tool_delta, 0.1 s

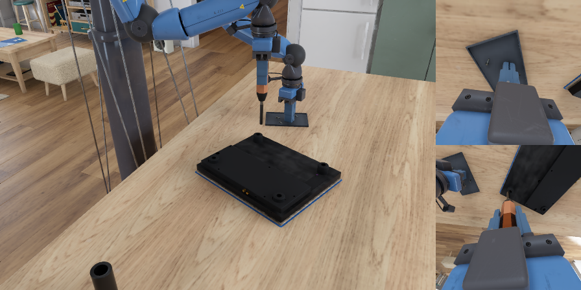R 112 400 1010, 1 100 4, -18 4 -98, 31. L 229 621 1180, 0 100 -1, -57 0 -82, 2. Base. Camera 638, -2 52 85, 100 4 0

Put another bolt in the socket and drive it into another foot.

R522502493512501504469 L506499486497499493499
